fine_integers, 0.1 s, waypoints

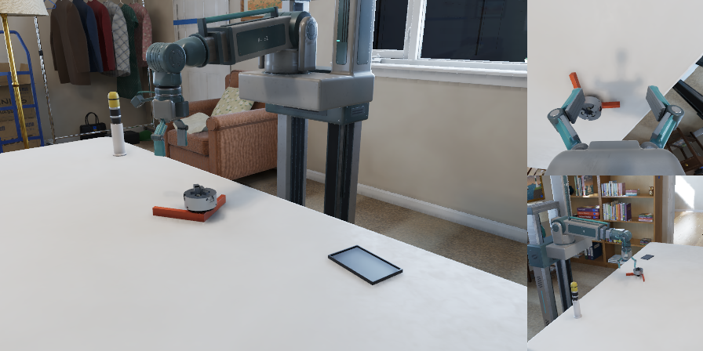R 536 60 126, 0 -1 -100, -89 -45 0, 96. Base. Camera 1104 983 405, -66 -68 -31, -72 69 0
53599,5998,12563,26690,-16471,79,9600,0,0,0

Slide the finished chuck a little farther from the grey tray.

54900,16235,10301,28265,-13792,57,9600,15,41,3
